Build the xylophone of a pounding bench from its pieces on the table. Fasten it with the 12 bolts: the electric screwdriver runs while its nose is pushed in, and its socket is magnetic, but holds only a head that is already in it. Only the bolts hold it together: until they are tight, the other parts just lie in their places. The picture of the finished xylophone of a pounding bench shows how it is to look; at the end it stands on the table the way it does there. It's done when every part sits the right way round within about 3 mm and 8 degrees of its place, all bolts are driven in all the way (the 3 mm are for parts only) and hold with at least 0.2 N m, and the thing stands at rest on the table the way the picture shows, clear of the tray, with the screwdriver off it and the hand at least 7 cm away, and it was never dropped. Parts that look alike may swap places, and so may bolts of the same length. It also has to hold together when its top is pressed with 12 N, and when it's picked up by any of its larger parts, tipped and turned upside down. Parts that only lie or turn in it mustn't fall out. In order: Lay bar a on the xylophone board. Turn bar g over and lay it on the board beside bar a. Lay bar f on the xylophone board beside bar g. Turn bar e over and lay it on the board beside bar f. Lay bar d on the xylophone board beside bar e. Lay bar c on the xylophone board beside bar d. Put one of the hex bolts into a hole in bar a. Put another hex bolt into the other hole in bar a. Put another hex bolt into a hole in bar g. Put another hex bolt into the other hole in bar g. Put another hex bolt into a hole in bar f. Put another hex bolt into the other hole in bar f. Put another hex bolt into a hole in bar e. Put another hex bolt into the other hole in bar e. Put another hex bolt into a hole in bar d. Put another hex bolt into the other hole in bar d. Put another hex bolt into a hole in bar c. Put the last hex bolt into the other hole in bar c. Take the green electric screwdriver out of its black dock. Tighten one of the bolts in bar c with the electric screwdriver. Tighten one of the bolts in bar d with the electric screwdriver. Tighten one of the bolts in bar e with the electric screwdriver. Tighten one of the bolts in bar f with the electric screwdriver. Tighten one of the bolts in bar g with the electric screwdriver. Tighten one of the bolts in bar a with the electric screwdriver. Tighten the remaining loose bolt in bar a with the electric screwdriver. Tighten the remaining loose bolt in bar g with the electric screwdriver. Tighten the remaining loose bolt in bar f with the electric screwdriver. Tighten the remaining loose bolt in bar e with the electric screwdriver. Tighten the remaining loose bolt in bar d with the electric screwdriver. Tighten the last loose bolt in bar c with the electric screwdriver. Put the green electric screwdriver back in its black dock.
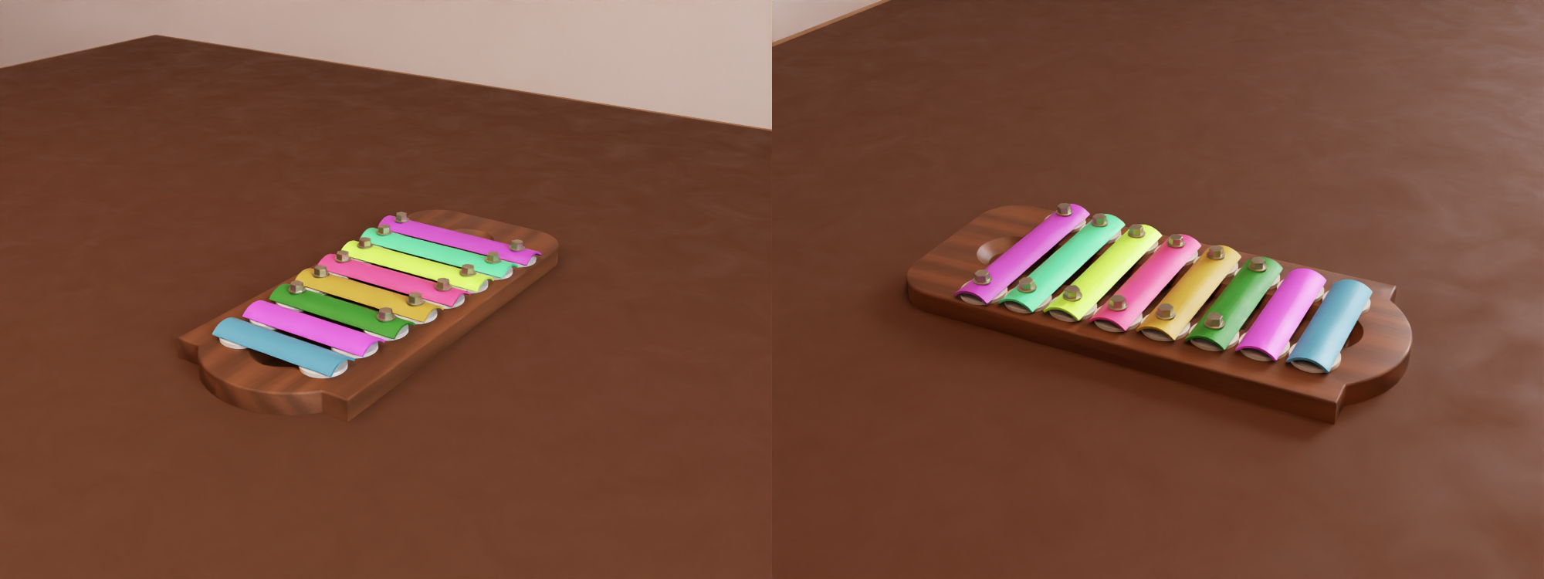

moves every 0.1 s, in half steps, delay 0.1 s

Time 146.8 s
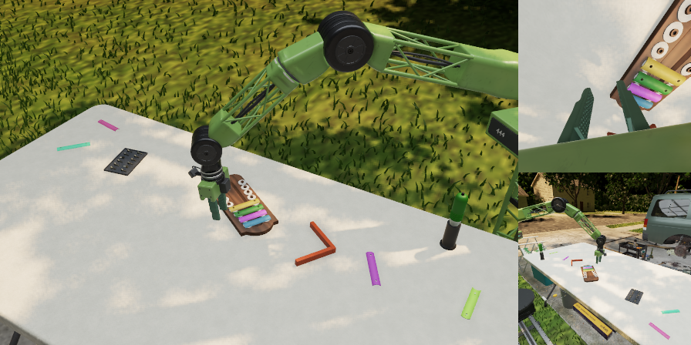C536 R470766565514599495538500593040e549629579

B528470488
B531466486
B535462484
B539459482
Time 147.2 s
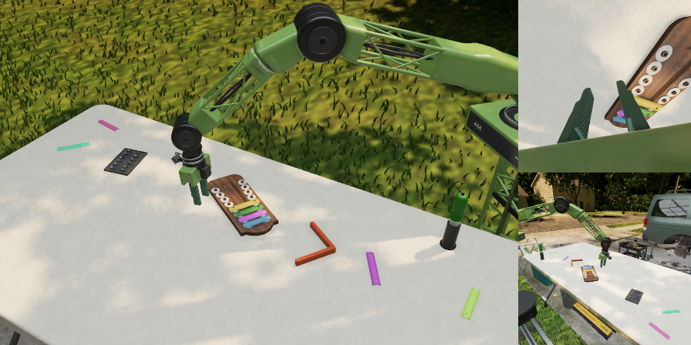C536 R452766585513599494542500591040e530629597

B542456481
B545454481
B548454480
B550453479
